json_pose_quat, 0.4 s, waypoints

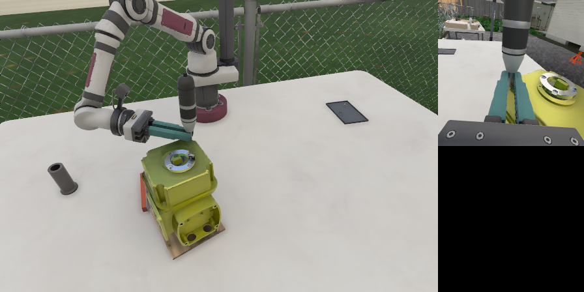R 403 -109 207, 37 92 -15, 93 -37 5, 9. Camera 866 -125 561, -74 15 -65, 22 97 -4
{"arm": {"position": [0.403, -0.109, 0.207], "rotation": [0.351, -0.619, -0.437, -0.550], "gripper": 0.009}}

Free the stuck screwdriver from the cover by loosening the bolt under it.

{"arm": {"rotation": [0.352, -0.619, -0.437, -0.550], "gripper": 0.000}}
